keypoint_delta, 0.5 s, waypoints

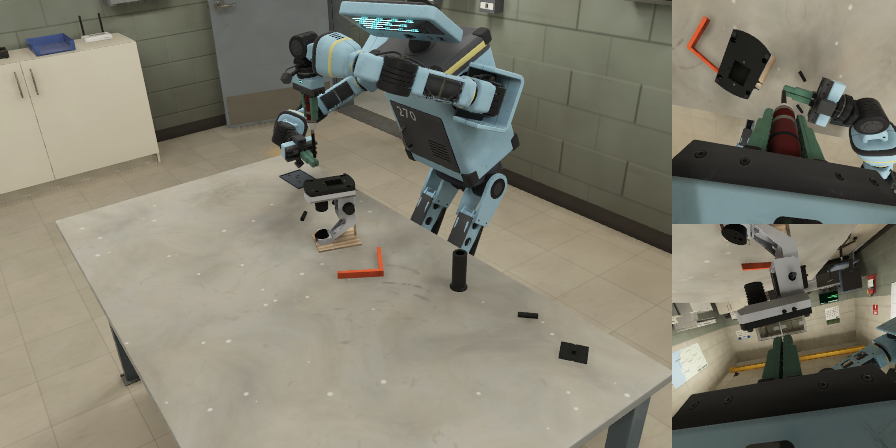R -118 763 1817, 51 18 -84, 86 0 52, 2. L -114 601 1808, 0 100 0, -55 0 84, 31. Base. Camera 983, -3 48 88, 100 6 0

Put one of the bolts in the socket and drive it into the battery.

R500500500504500503496500498 L501510499505501493494501510 B500500500
